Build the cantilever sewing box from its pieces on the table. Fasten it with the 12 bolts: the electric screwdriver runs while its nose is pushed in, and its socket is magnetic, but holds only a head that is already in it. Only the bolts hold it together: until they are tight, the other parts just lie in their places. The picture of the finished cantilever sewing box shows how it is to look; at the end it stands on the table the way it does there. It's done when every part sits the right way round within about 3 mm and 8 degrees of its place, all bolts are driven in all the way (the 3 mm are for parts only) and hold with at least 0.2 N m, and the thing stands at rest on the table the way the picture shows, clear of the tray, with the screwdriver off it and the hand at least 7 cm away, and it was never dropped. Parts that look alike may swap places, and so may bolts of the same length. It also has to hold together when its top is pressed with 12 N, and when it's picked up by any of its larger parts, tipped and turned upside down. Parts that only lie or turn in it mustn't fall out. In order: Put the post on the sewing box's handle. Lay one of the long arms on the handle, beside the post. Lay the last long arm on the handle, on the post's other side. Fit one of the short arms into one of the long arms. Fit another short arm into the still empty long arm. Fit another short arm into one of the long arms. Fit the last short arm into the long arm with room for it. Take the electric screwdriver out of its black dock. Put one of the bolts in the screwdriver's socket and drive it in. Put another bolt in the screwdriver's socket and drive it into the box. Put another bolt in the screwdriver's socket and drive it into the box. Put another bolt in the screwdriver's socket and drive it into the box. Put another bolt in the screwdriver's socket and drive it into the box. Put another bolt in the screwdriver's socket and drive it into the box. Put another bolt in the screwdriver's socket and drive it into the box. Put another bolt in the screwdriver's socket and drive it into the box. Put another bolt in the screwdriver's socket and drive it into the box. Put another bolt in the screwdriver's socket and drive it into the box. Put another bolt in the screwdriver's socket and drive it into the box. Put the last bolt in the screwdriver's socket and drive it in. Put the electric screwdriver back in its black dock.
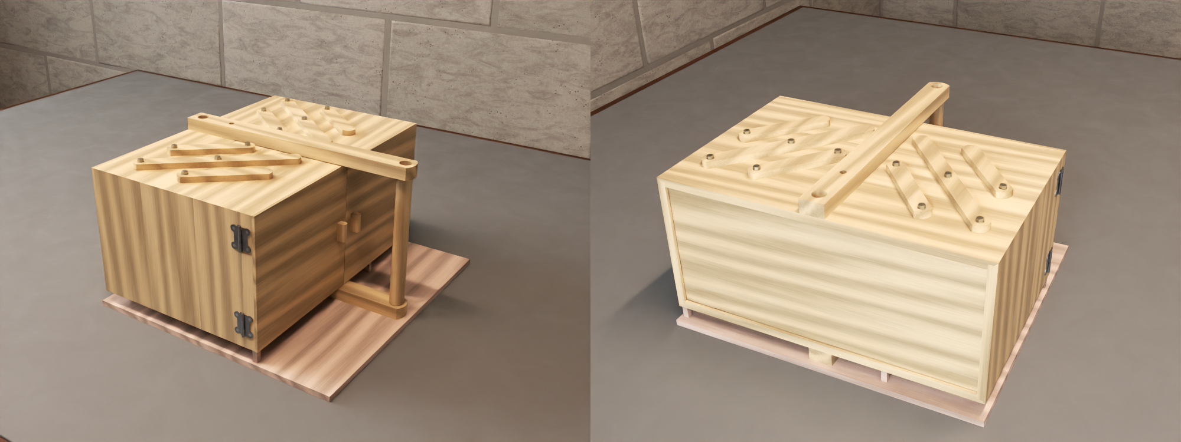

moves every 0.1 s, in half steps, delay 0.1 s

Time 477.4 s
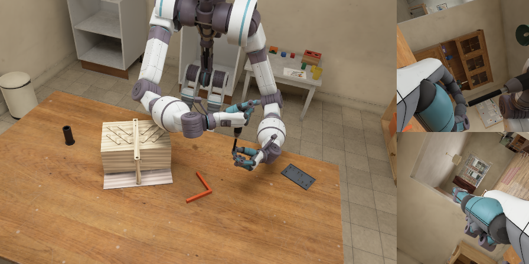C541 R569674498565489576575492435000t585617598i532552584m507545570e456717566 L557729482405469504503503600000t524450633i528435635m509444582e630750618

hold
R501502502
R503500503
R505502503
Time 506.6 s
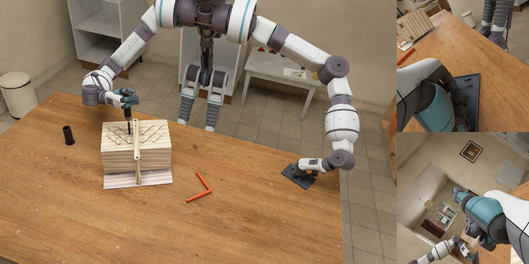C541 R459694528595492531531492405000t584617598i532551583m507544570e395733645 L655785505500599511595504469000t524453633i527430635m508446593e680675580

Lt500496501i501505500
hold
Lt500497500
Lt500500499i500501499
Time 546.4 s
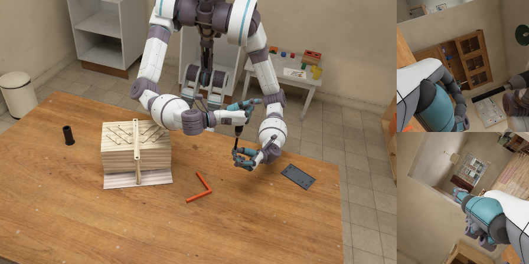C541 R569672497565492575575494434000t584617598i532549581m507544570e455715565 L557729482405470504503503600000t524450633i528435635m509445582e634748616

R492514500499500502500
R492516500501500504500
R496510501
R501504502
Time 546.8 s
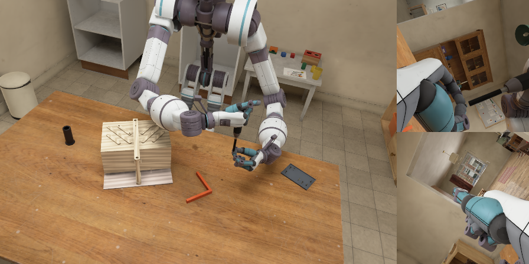C541 R568675497565492575575495434000t584617598i532549581m507544570e454716565 L557729482405470504503503600000t524450633i528434635m509445582e634748616

R502502501
R504502501 L500498500
R505500503
R506500505498500501500
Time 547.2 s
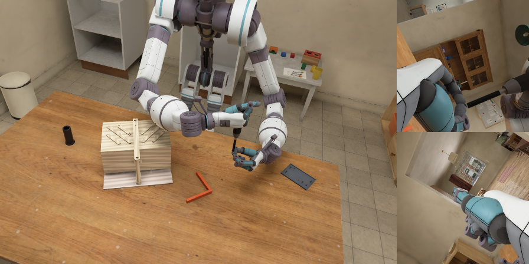C541 R569675497565492575575496434000t584617598i532549581m507544570e454716565 L557729482405470504503503600000t524450633i528434635m509445582e634748617

R506500505
R506500505
hold
hold
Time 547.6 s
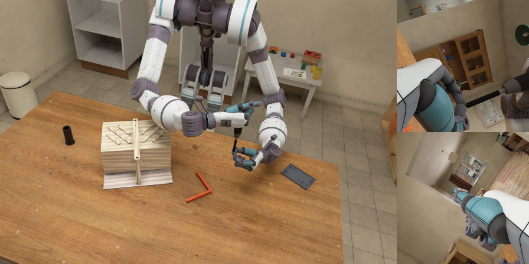C541 R570675498565492575575495434000t584617598i532549581m507544570e455716566 L557729482405470504503503600000t524450633i528434635m509445582e634748616

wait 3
R500498500 L500500500503500497500
L501498502508500491500
R498500501 L503498503514500483500
R498500501 L504498505514500479500
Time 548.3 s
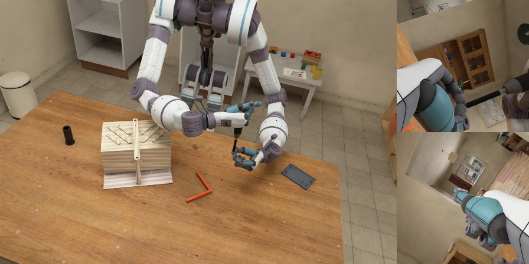C541 R570675498565493575575495434000t584617598i532549581m507544570e455716565 L557729482404472503503501600000t524450633i528434635m509445582e637746616

R499498498500504500500e490502503 L503498503514500479500
R506498494500518500500 L502498501511500482500
R512498490500534500500 L501498502509500487500
R514498490498540501500
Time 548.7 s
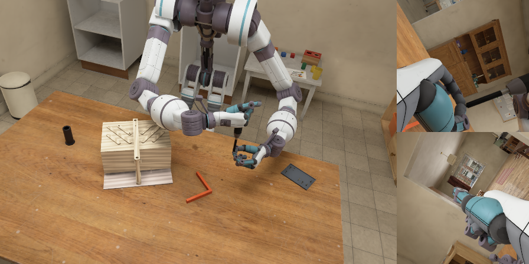C541 R570676497569492572572496431000t584617598i532549581m507544570e453717567 L558729482401485501502491600000t524450633i528434635m509445582e653734614

R512498490498542501500e461522531
R513498488498542501500
R511498488499538498500
R506498494499524498500
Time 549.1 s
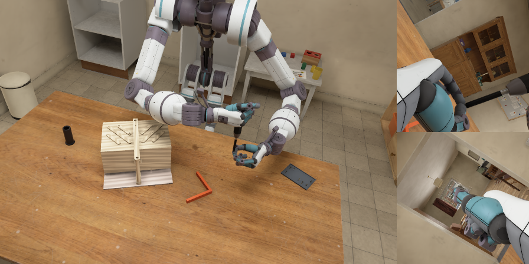C541 R574675494586493550550496413000t584617598i532549581m507544570e446722573 L558729482401488501502489599000t524450633i528434635m509445582e656731613

hold
R502498499
hold
hold
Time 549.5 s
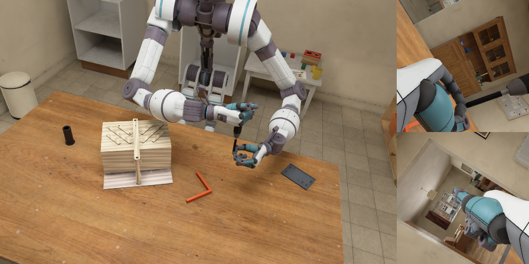C541 R575675492591492541540495409000t584617598i532549581m507544570e444723574 L558729482401488501502489599000t524450633i528434635m509445582e656732613

hold
R502500499500504500500e489494497
R504500493501520502500 L500500500499500498500
R507500488501532502500
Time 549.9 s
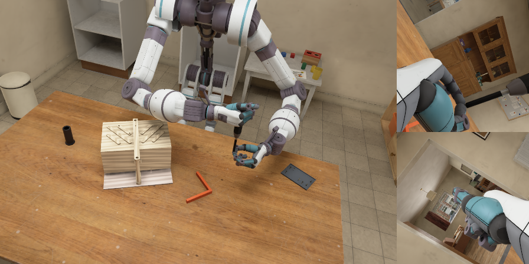C541 R575676492592492538538495408000t584617598i532549581m507544570e443722574 L558729482401488501502489599000t524450633i528434635m509445582e656732613

R505498488500530500500 L500498500
R503500491500524500500
R504500493498522501500e483488499
R506498492498522501500
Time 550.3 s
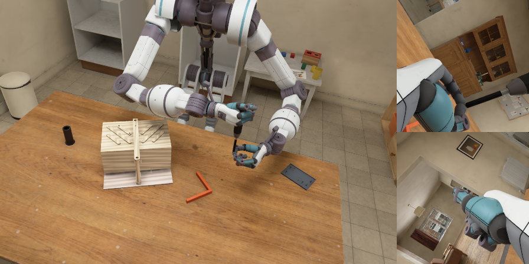C541 R576676489598492520519496402000t584617598i532549581m507544570e434716572 L558729482401488501502489599000t524450633i528434635m509445582e656731613

R507500489500524500500 L500500500502500499500
R504500486500528500500
R504500484500534500500
R502500480500540500500e649602584
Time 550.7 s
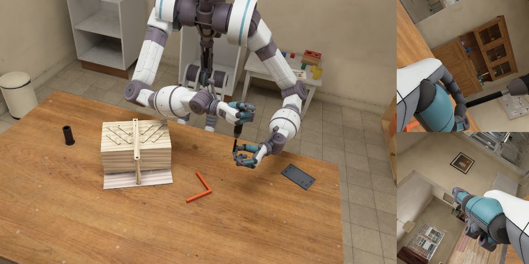C541 R577675486600492503502495400000t584617598i532549581m507544570e445729580 L558729482401489500502488599000t524450633i528434635m509445582e657731613

R502502479500542500500e643578577
R500502479500544500500e627556568
R498502480500544500500e617540560
R496502480500544500500e613530555
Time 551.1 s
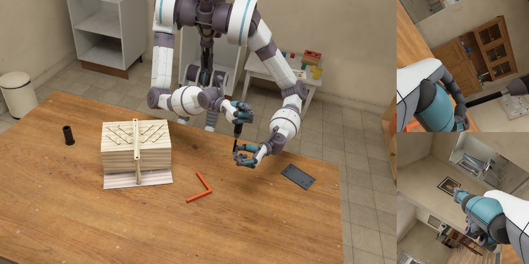C541 R577675480596492475474495404000t584617598i532549581m507544570e470744594 L558729482401488501502488599000t524450633i528434635m509445582e657731613

R499500490500526500500e546510521
R503500503500494500500e430480463 L500498500499500498500
R498502507500480500500e378460437 L500498500501500496500
R492504500502486499500 L496500499503500495500
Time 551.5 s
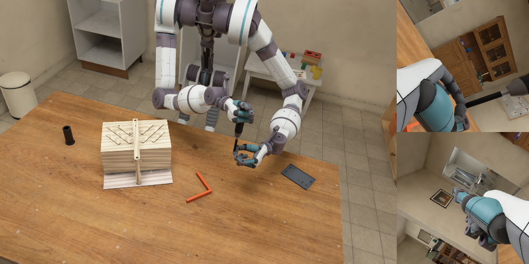C541 R578675479594492466466494406000t584617598i532549581m507544570e477746597 L558729482401489500502488599000t524450633i528434635m509445582e657730613

R498502499e456480474 L498498501505500494500t501497498i500503499m500500499
R504498501501496502500 L505498503503500495500i500502499
R504490501e475484480 L504498501501500496500
R500486500e485486484 L500502500501500498500
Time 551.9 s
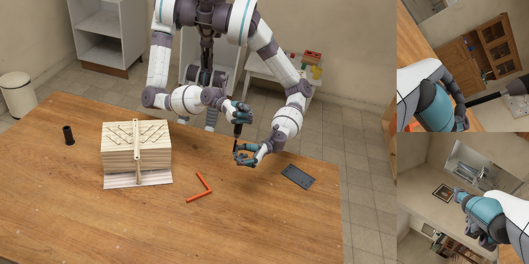C541 R577675479595492470470495405000t584617598i532549581m507544570e464741590 L558729482400493500501486599000t524450633i528434635m509445582e661726611

R498480501i500502495e486484481
R500474500 Lm500500501
R502476501 Li500502500
Lt500498499i500502499
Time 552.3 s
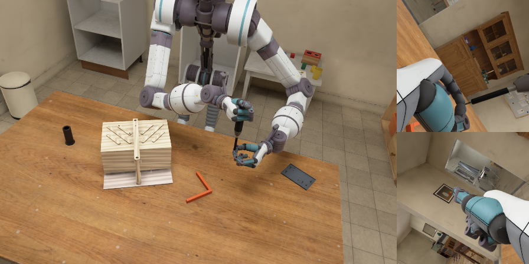C541 R577671479595491470470495405000t584618598i532549581m507544570e462739587 L558729482400493500501486599000t525450632i528435634m509445582e662725611

R500498500 Li500503499m500500499
Lt500497499m500499498
Lm500499497
hold
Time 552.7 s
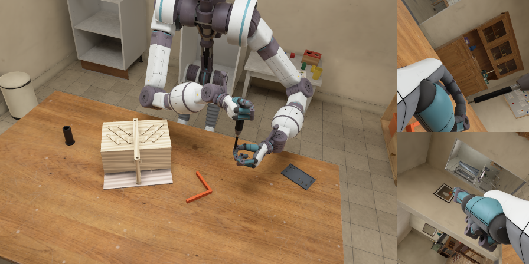C541 R577671479595491470470495405000t584618598i532549581m507544570e463738586 L558729482400493500501486599000t524450633i528436634m509444581e662725611

hold
Lm500500499
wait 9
R498496501
R494492500503502503500
R479492498507502504500e481490491 L494500502498502499500t500498499i500501500m500501502
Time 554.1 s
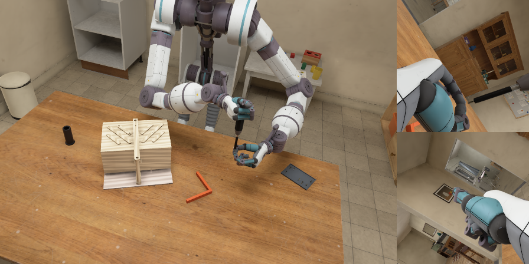C541 R577671479595491470470495405000t584618598i532549581m507544570e462738586 L558729482400493500501486599000t524450633i528436634m509444579e662725611

R461496495511504503500e464488492 L487500504496504495500t500501499i500497500m500502508
R437504492516506504500 L473500506494506487500t500504500i499494501m500501509
R419508489520506504500e434484495 L461498508490508482500
R407514491525504505500e420480497 L449496511487512477500m500500508
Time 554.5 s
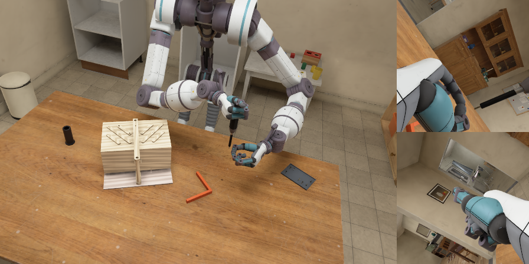C541 R570670478594495467467502406000t584618598i532549581m507544570e457737586 L556730483400497503503488599000t524451632i528433635m509446585e662724609

R402520494526504504500e410476500 L441498512484516474500m500500503
R399520499527502506500 L437496513483518472500m500500503
R397518504525498505500e394462508 L436496517482516470500m500500502
R396514509522494504500 L434494518482516470500
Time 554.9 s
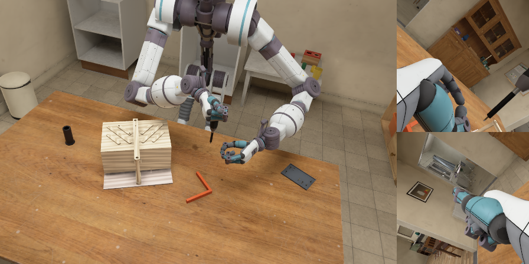C541 R550675477593502464464518408000t584618598i532549581m507544570e440734587 L544730486402516512512497599000t524453633i527430635m509446591e666716598

R398518515522490504500e384454523 L434496518482516470500
R400520520521486502500e382452530 L434498518482518470500e502444424
R399516525519484500500e380448539 L436496517482518470500
R401514530515482500500e382446547 L435500520482516470500
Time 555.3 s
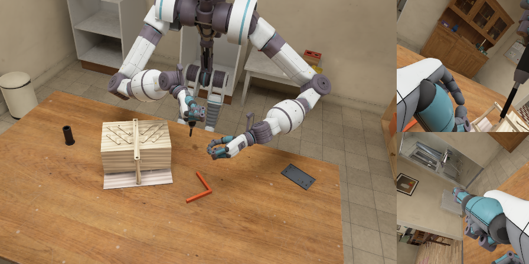C541 R529679480595508470469531410000t584618598i532549581m507544570e418726592 L531730489409538520524507597000t524454633i527430635m509446593e669702582

R402508534510480499500 L434496518480516470500
R400510537508478498500e393444562 L433498521482518470500
R401510539503478495500i500502495 L432496519483516472500
R402506541498476494500 L434494516482516470500
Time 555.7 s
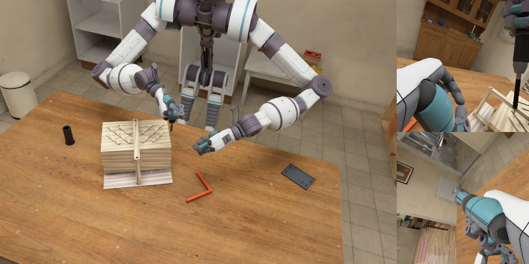C541 R509682487598507482481539410000t584618598i532549581m507544570e397716603 L517731494422558524537512592000t524454633i527430635m509446593e664699569

R406502541496476493500 L434496518482516470500
R407496543493476492500 L434496518480516470500
R407498545489476493500 L434498518480516470500
R408498549485476492500 L432498519482518470500
